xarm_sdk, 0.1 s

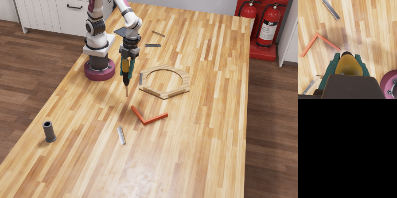R 232 -241 209, -9 -21 -97, -97 26 4, 31. Camera 603 -1361 1107, -17 73 -66, 97 25 2
arm.set_servo_cartesian([231.6, -240.9, 209.3, 177.9, -13.0, -104.6])
arm.set_gripper_position(329)

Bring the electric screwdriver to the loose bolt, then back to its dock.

arm.set_servo_cartesian([266.7, -198.4, 203.2, 178.5, -14.0, -106.2])
arm.set_gripper_position(0)
